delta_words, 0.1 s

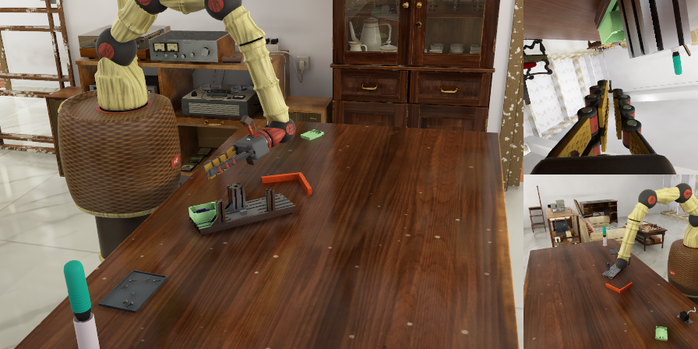R -168 676 1633, -73 18 -65, 63 -19 -76, 6. Base. Camera 809, -2 39 92, 100 4 0

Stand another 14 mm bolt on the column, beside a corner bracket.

R right 17 down 1 away 38 tipaway 4 ccw 1 tipleft 11 close 2 B500500500
